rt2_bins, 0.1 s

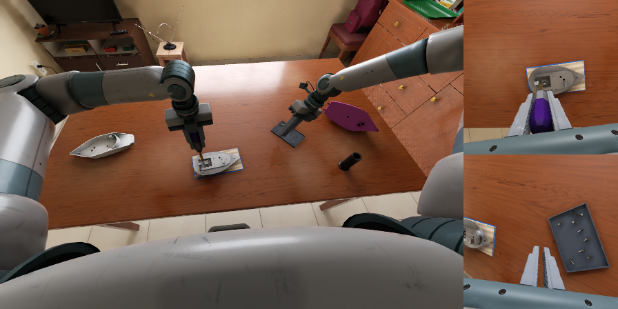R 571 -290 69, -7 41 -91, 15 -90 -42, 10. L 472 86 177, -1 1 -100, 14 -99 -1, 29. Base. Camera 123 -7 684, 50 -5 -86, -9 -100 0

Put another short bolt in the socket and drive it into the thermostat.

0 135 123 128 113 132 107 235 128 128 127 128 128 128 217 128 128 128
